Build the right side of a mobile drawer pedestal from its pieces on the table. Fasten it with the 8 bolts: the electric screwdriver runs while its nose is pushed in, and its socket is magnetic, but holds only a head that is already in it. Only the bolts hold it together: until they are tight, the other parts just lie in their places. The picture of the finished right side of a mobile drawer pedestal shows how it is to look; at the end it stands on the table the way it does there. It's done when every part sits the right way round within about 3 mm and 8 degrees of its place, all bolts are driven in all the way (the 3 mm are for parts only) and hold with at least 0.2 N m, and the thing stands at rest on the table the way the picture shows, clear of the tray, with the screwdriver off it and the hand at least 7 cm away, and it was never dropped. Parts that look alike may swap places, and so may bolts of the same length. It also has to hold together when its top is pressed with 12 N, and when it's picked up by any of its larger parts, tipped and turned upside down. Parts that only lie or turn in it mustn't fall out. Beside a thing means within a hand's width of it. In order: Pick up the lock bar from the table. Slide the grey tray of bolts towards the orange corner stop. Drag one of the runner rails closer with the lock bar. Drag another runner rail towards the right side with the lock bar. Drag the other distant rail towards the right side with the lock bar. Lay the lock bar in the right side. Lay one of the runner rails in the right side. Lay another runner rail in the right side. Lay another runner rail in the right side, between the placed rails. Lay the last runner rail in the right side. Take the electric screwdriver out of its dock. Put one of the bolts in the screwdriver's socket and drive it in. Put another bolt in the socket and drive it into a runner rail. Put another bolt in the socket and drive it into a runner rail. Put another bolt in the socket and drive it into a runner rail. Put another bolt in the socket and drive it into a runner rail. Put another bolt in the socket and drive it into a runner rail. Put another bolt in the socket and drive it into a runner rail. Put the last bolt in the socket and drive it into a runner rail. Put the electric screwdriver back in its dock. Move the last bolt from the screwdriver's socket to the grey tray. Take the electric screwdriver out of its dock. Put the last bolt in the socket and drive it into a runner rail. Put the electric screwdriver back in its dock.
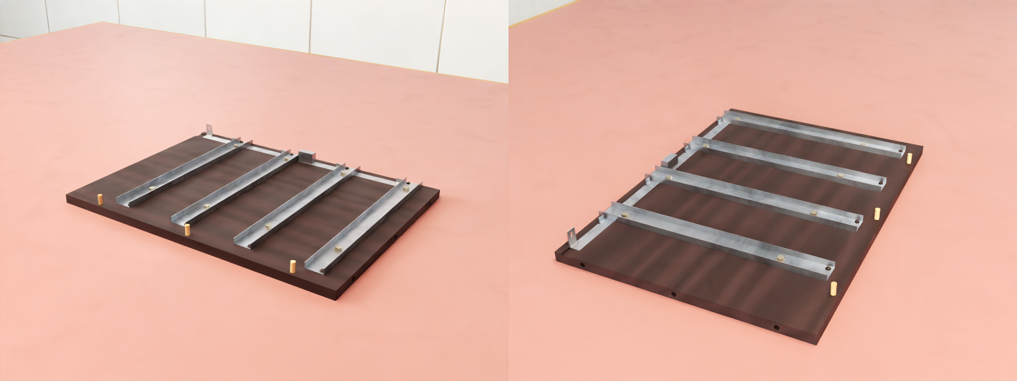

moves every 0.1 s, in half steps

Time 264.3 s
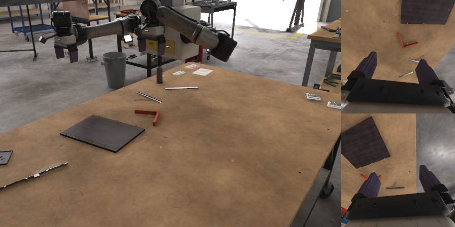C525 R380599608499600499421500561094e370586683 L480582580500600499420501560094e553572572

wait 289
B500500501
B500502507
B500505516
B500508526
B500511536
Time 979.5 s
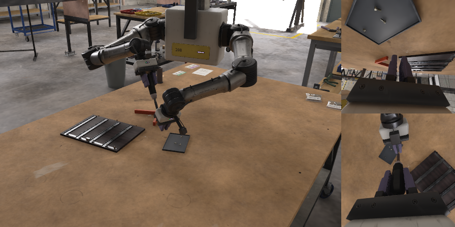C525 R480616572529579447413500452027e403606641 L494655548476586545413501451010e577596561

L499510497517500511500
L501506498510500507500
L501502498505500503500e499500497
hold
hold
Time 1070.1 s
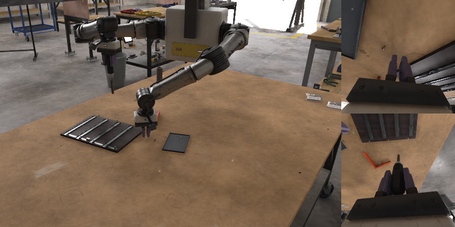C525 R429604607499600499406500535027e385581672 L476668554499599510402501482010e546585568

L498508504478492496500
L498510504472492493500
L497510505470490492500
L499510506474492494500e485494508
L500508504479494497500
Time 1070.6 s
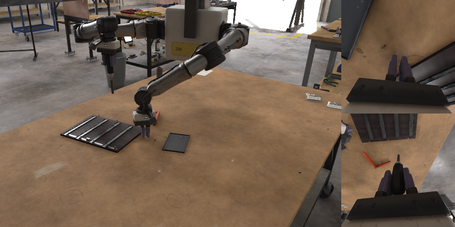C525 R429604607499600499406500535027e385581672 L475670555504599486403500474010e542581570

L501508503488496497500e499512502
L499510502
L500512500498498499500
L500510500
L499508502
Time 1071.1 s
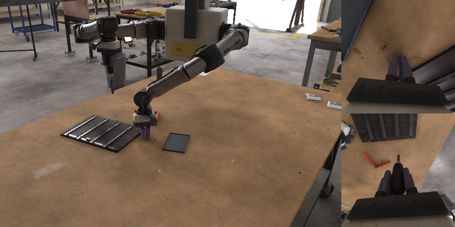C525 R429604607499600499406500535027e385581672 L475672555505598482404500472010e541583570

hold
hold
L500504500
hold
L500504500500500500490
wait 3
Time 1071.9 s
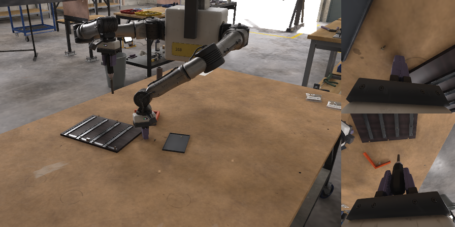C525 R429604607499600499406500535027e385581672 L475672555505598482404500472000e541583570

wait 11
L502504501500500500514
L502504501500500500510
hold
hold
hold
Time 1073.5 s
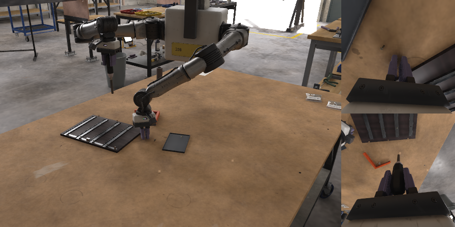C525 R429604607499600499406500535027e385581672 L475672555505598482404500472009e541584570

hold
L505498503
L504484502
L512468499502496501500
L528456493506486505500
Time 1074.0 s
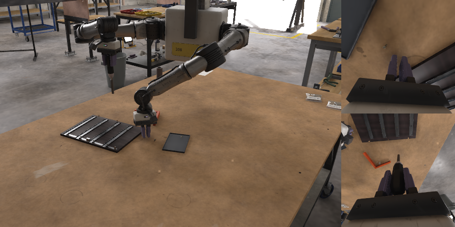C525 R429604607499600499406500535027e385581672 L476669556505598482404500471010e543581569

L550458489513476511500
L571466486519466516500
L585472485520458519500
L586472484522454519500
L582472482524454520500
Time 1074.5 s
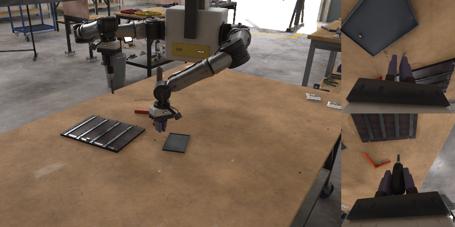C525 R429604607500600499406500535027e385581672 L492661553496600495416494446010e567575560

L579470478524454520500e618490486
L578468476524454520500
L576466472522454519500
L571468472521458517500
L560468473519466516500
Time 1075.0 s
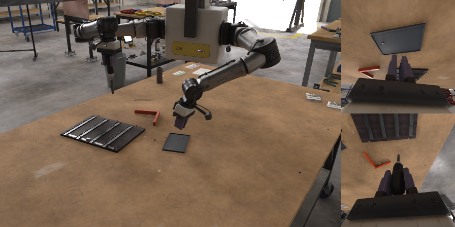C525 R429604607500600499406500535027e385580672 L514652547475596510449496414010e597574559

L542474478514474513500
L528484484509482509500
L515490492507488503500
hold
L501500498500500500500
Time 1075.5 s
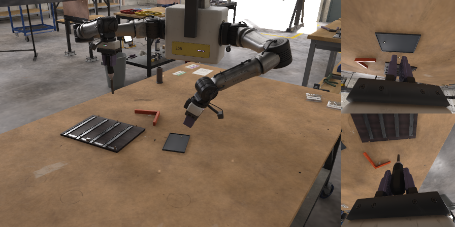C525 R429604607499600499406500535027e385580672 L521648544467593514463501407010e608575561

hold
hold
hold
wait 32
L500500500500502500500e498492499
Re500502500 L501500503497508501500
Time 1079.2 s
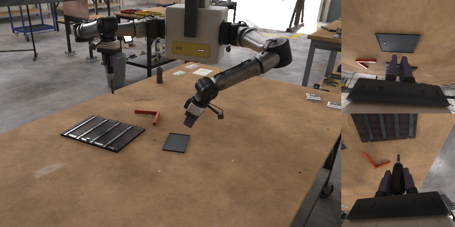C525 R429604607499600499406500535027e385580672 L521648543467593514462500407010e607574561

L502502505493518501500
L502506510491530500500
L500504513487542500500
L498506517484552501500
L499508520479562501500e490498497
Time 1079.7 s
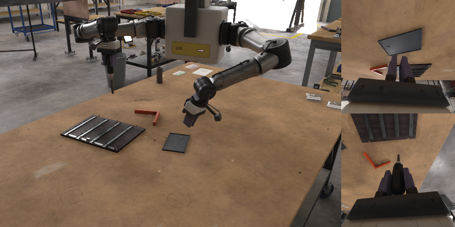C525 R429604607499600499406500535027e385580672 L521649546471595514432490427010e607575561

L501510521478570500500
L499510520478574500500
L501512521479576501500
L501510521479576501500e490500497
L502510519479578501500
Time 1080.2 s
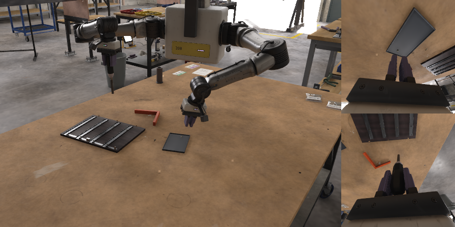C525 R429604607499600499406500535027e385580672 L521652551479597512403481488010e604576560

L500508518481578502500
L498508517484578501500
L498510514482576500500e484496497
L498510514482576500500
L498508514485578499500
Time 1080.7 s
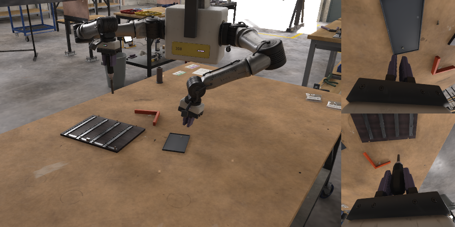C525 R429604607499600499406500535027e385581672 L521654554486599509415483551010e601576560

L499508515487578498500
L498508514487578500500e481494498
L496508513485578499500
L494508513486578498500
L496510513488578497500
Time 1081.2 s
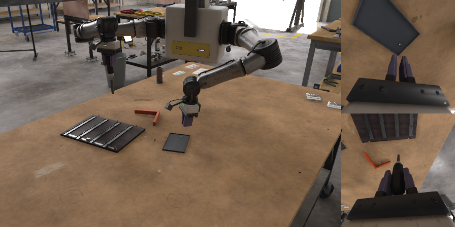C525 R429604607499600499406500535027e385580672 L519657558493600504476494597010e597575559

L496508513488578497500
L494508513488578497500e479492499
Re500502500 L492506512489580495500
L491506509491578496500e474488499
L493508510491578496500
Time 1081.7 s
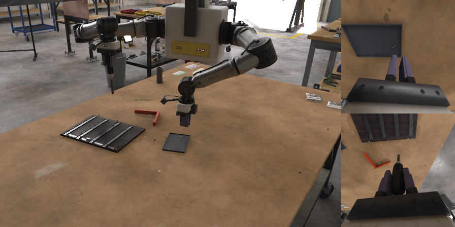C525 R429604607499600499406500535027e385581672 L516658562497600498545503589010e591574559

L493502510490578493500
L491506509490578493500
L487506509491578491500
L489508508491576491500e469488500
L490508506493570492500
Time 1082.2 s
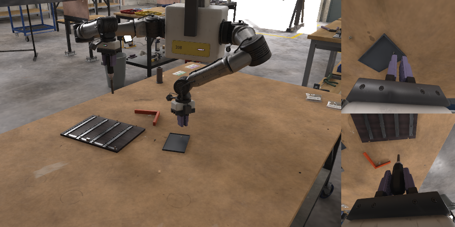C525 R429604607499600499406500535027e385580672 L514660565500600490592503539010e584572558

L491508505495560493500
L493512505495548493500
L494518504495534496500
L496526503
L498526499500504500500
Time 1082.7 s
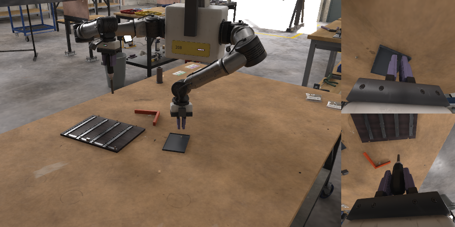C525 R429604607499600499406500535027e385580672 L513665566501599487600500509010e580572559

L500516500
hold
hold
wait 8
L500500500506500501500
L500502500514500502500
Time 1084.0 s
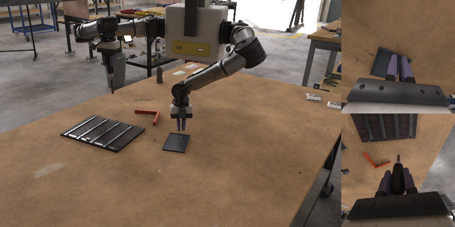C525 R429604607499600499406500535027e385580672 L513666566501599488600500509010e580574559

L501506498523500502500
L501508498530500501500
L499506497535500501500
L499504497536500504500
L501506498536500504500
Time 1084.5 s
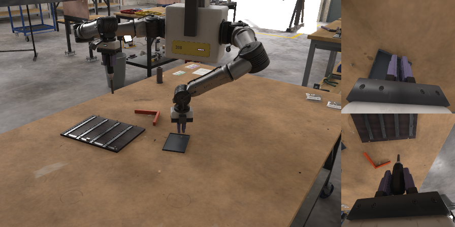C525 R429604607499600499406500535027e385580672 L513667566499599515600500509010e584580559

L501506498534500503500
L499504497530500503500
L499504497521500501500
L500508500513500502500
L500512500
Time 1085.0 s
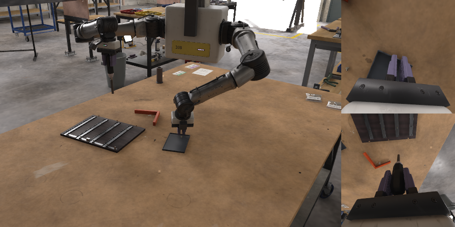C525 R429604607499600499406500535027e385580672 L513669565497593537600500509010e586587559

L500512500e493504501
L498510499
L499506497500500500500
hold
hold
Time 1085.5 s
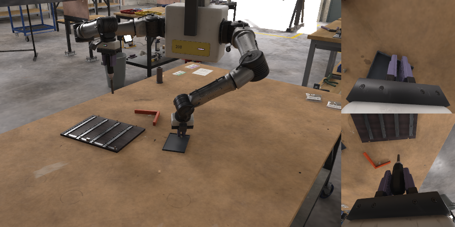C525 R429604607499600499406500535027e385580672 L513670565497593538600500509010e586588560

hold
hold
hold
L501502498
hold
L502500496
hold
L502502496
L501504498
L501504498
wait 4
L501504498500500500490
hold
hold
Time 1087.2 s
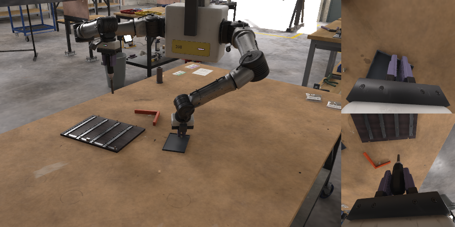C525 R429604607499600499406500535027e385580672 L513670565497592538600500509010e586588560

hold
hold
hold
hold
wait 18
R504500495497498501500 L500496500
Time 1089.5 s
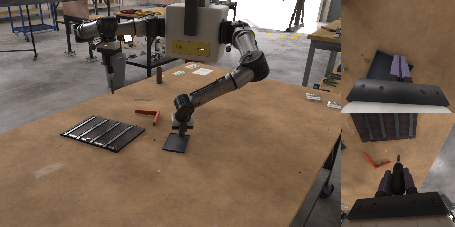C525 R429604607499600499406500535027e385580672 L513670565497593538600500509002e586588560

R511504490494494499500 L500482500
R525510476489486499500 L500466500501494498500
R536514462483478498500 L498458499501486494500
R551520449475472497500 L495464496503474488500e497472496
R565524443470466497500 L493474492505460485500
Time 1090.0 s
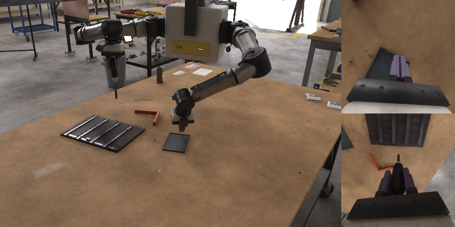C525 R436607599501599487402504521027e386583667 L513663564497592538598496519002e587583559

R573524440468462498500 L491482491507448481500
R576522439466460497500 L492482489507438477500
R580518441466460497500 L491482487508432475500e489482499
R582514444466462497500 L489486486510430474500
R588510447466462497500 L487492485511430472500
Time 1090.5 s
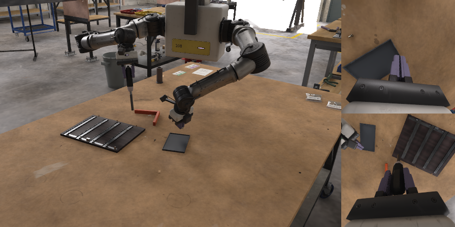C525 R454612585511592463401507488027e392590656 L510659561494591541576477561002e585579559

R591512450468462498500 L488500488511430472500e483492498
R587508458469464496500 L488498488509430471500
R576506463472468498500 L487496485512430470500
R558502472477474498500 L485496484512430470500e482492500
R540502482485482499500 L485498486512430470500
